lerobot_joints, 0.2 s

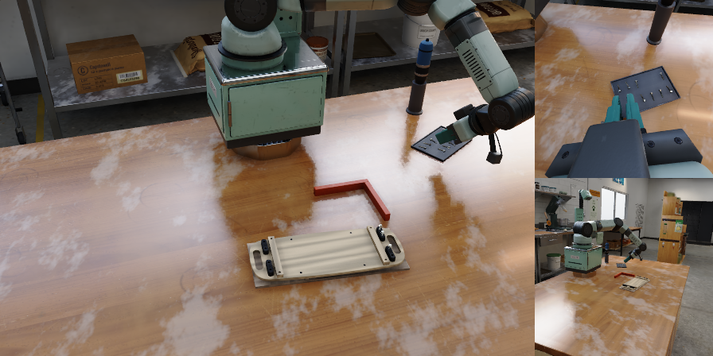R joints -72 80 -39 69 -117 -95 -1, 214 402 826, -71 -13 -70, -28 95 11, 12. Camera 1178 -361 1541, -77 24 -59, 30 95 0
{"j1.pos": -71.6, "j2.pos": 79.8, "j3.pos": -39.1, "j4.pos": 68.8, "j5.pos": -117.4, "j6.pos": -94.7, "j7.pos": -1.0, "grip.pos": 13}

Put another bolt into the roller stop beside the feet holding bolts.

{"j1.pos": -71.2, "j2.pos": 85.6, "j3.pos": -38.2, "j4.pos": 56.4, "j5.pos": -119.8, "j6.pos": -100.3, "j7.pos": 6.5, "grip.pos": 13}
